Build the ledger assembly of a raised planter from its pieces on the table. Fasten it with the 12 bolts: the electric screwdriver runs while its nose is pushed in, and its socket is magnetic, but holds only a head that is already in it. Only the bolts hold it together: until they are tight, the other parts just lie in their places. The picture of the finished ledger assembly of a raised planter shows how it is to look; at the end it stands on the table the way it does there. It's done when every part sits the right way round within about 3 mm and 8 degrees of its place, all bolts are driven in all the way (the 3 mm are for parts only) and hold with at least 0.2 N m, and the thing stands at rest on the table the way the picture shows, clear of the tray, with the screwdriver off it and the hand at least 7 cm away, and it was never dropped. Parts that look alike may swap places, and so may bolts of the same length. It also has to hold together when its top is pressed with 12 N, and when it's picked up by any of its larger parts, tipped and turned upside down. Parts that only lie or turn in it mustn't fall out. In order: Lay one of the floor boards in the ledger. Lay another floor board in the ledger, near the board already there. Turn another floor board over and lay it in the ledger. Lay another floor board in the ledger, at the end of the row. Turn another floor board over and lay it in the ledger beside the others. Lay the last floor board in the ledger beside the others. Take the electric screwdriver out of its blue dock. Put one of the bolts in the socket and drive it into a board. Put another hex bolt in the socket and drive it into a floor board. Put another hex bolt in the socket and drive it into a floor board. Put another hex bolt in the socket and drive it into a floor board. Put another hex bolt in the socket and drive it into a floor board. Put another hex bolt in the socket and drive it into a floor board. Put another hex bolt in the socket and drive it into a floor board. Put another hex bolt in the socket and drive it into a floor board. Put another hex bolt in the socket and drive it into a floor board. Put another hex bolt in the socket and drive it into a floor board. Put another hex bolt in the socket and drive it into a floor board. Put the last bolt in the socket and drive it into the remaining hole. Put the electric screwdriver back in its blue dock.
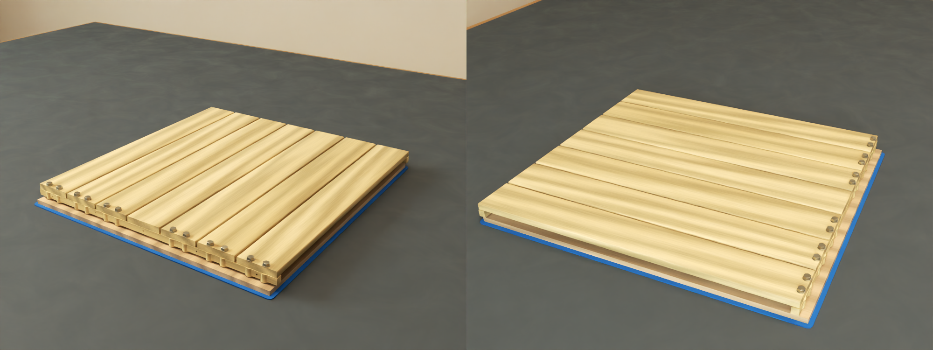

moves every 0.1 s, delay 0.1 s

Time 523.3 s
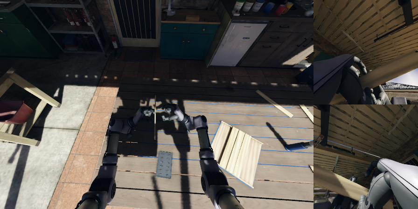C560 R506646322400500499500413549030t515515608i524577610m505543574r489540566l473538559e562648237 L502646317600500500500587451021t515478609i523429609m505455563r488457556l472460551e445650230 E500560

R499500500 L501500500500500500500
hold
hold
hold
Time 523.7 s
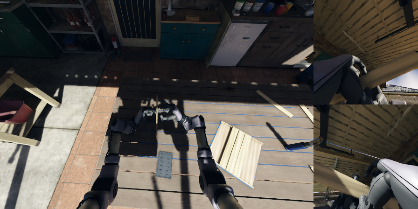C560 R506646322400499499501413549030t515515608i524577610m505543574r489540566l473538559e562647237 L503646317600500500500587451021t515478609i523429609m505455563r488457556l472460551e446650230 E500560

hold
Lt504479492
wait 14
Lt504478491
hold
hold
hold
hold
hold
hold
hold
hold
hold
R495501499500502500500
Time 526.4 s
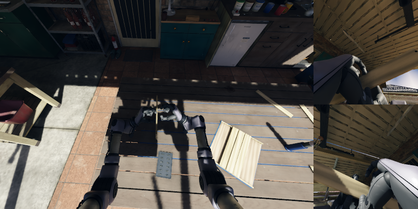C560 R506646322400499499501413549030t515515608i524577610m505543574r489540566l473538559e562647237 L503646317600500500500587451021t515478609i523429609m505455563r488457556l472460551e446650230 E500560

R490502499500504499500
R489502498500504499500
R490501499500503500500
R491501500500502500500
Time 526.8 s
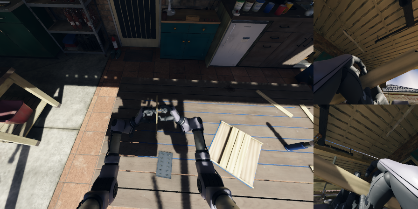C560 R502647322400500504502413549030t515515608i524577610m505543574r489540566l473538559e559649234 L503646317600500500500587451021t515478609i523429609m505455563r488457556l472460551e446650230 E500560

R492500500
R495499500
hold
hold
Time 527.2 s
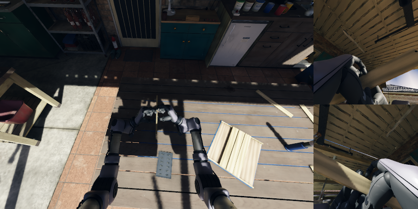C560 R499647322400500505503413549030t515515608i524577610m505543574r489540566l473538559e557649233 L503646317600500500500587451021t515478609i523429609m505455563r488457556l472460551e446650230 E500560

Lt505479491
hold
Rt500503500i500498500
Ri500497500r500500499
Rt500508499i499493498m500500498r500500497l500500498
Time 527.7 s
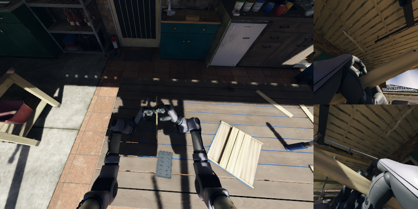C560 R499647322400500505503413549028t515517608i524576610m505543574r489540566l473538559e557649233 L503646317600500500500587451021t516478609i523429609m505455563r488457556l472460551e446650230 E500560

Rt500501500i500499500m500500501r500500501l500500501
Ri500498500r500500501l500500501 Li498520491
Rt500501500m500500501l500500501
Rt501506499i500495499m500500498r500500498l500500499 Lt503479492
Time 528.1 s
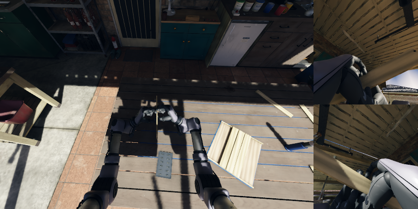C560 R499647322400500505503413549026t515518608i523573610m505543574r489540566l473538560e557649233 L503646317600500500500587451020t516477608i523429610m505455563r488457556l472460551e446650230 E500560

Rt501510498i500492497m500500497r500500497l500500497
Rt501514496i499488495m500500497r500500497 Li498521490
Rt502520494i499483492m500500497r500500497l500500497
Rt502520494m500500497r500500497
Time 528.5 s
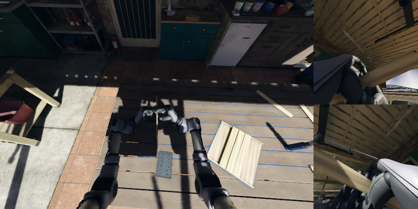C560 R499647322400500505503413549021t515521608i523569608m505543571r489540563l473538557e557649233 L503646317600500500500587452020t515477608i523429610m505455563r488457556l472460551e446650230 E500560

Rt503522494i499482492m500500497l500500498
Rt503521493m500500497r500500497l500500498 Li498521489
Rm500500497l500500498
Rm500500497r500501497l500501498
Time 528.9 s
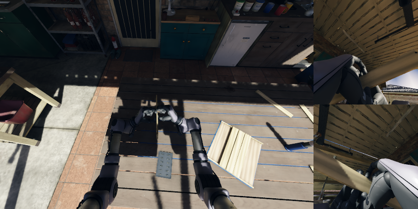C560 R499647322400500505503413549020t514522608i523570609m505543568r489540560l473538554e557649233 L503646317600500500500588452020t515477608i523428610m505455563r488457556l472460551e446650230 E500560

Rm500500497l500501498 Lt505480492
Rr500501498l500501498
Rt504521493m500501498r500501499
Rr500501499l500501499
Rr500501499
Rm500501499r500501499l500501499
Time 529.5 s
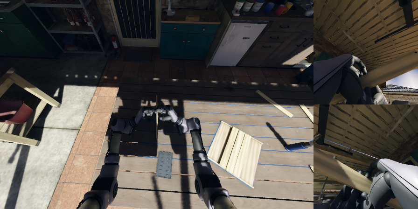C560 R499647322400500505503413549020t514522608i523570609m505544563r488542556l472539551e557649233 L503646317600500500500588452020t515477608i523428610m505455563r488457556l472460551e446650230 E500560

hold
hold
hold
hold
hold
hold
hold
Rt504521492
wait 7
Rt505521492
hold
hold
hold
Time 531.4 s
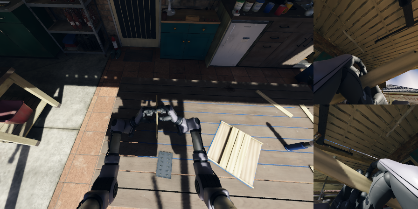C560 R499647322400500505503413549021t515522608i523570609m505545563r488543556l472540551e557649233 L503646317600500500500588452020t515477608i523428610m505455563r488457556l472460551e446650230 E500560

hold
Li498521488
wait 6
Rt502514496i499487496
Rt501503499i500497499
Rt500499500i500501500
hold
Rt500499500
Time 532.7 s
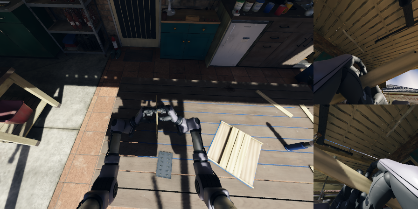C560 R500647322400500505503413549024t515520609i523571609m505545563r488543556l472540551e557649233 L503646317600500500500587452020t516477609i523428610m505455563r488457556l472460551e446650230 E500560

Ri500501500
Rt500499500
hold
Rt500499500i500501500 Lt504480493
Rt501496499i501504500m500499502r500499502l500499502
Rm500499506r500499505l500499504
Rt501496499m500498507r500498508l501498506 Lt504479492
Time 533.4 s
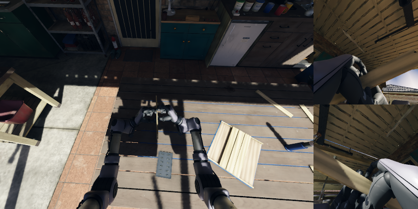C560 R500647322400500505503413549028t515516608i523574609m505544564r488542557l472539552e557649233 L503646317600500500500587451021t516478609i523429609m505455563r488457556l472460551e446650230 E500560

Ri500502500m500499507r500498506l500498505 Li498520490
Rm500500506r500499505l500499504
Rt500501500l500500503
Rr500500502
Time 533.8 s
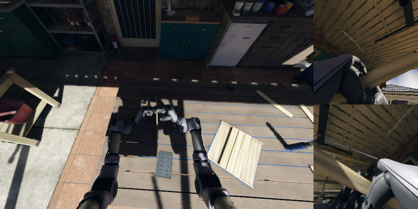C560 R499647322400500505503413549031t516514608i524577609m505543571r489540564l473537557e557649233 L503646317600500500500587451021t516478609i523429609m505455563r488457556l472460551e446650230 E500560

Rm500500501
Rm500500501r500500501
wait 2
R499500500
hold
R499501500
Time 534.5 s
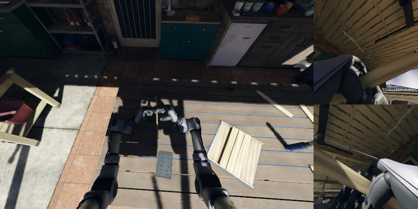C560 R499647322400500505503413549030t516515608i524577609m505544574r489540566l473538559e557649233 L503646317600500500500587451021t516478609i523429609m505455563r488457556l472460551e446650230 E500560

hold
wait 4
Rt500504500i500497500m500500499r500500499
Rt500508499i499492498m500500497r500500497l500500498
Rt500512498i499488497
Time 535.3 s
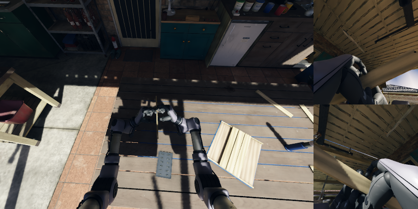C560 R499647322400500505503413549029t516516608i524577609m505544574r489540566l473538559e556649233 L503646317600500500500587451021t516478609i523429609m505455563r488457556l472460551e446650230 E500560

Rt499500500i500501501m500500501r500500501l500500501
R500499501t500498500
Rt500502500i500499501m500500502r500500502l500500501
Rt501507499i500493498m500500498r500500498l500500498
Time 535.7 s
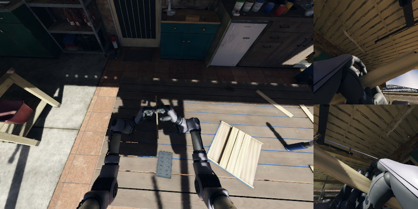C560 R499647322400500505503413549025t515518608i523573609m505543573r489540565l473538559e556649234 L503646317600500500500587452021t516478609i523429609m505455563r488457556l472460551e446650230 E500560

Rt501512498i499488496m500500497r500500497
Rt501511497m500500497r500500497l500500497 L500500500
Rt501512497i499491497m500500497r500500497
Rm500500497r500500497l500500498
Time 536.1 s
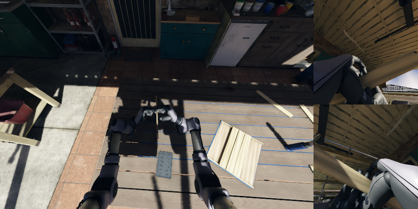C560 R499647322400500505503413549022t515520608i523569609m505544571r489540563l473538557e556649234 L503646317600500500500587452021t516478609i523429609m505455563r488457556l472460551e446650230 E500560

Ri499491497m500500497l500500498 Lt504479491
Rm500500497r500500497l500500498
R500500500m500500497l500501498
R500501500t502517495i499485494m500500497r500501498l500501498
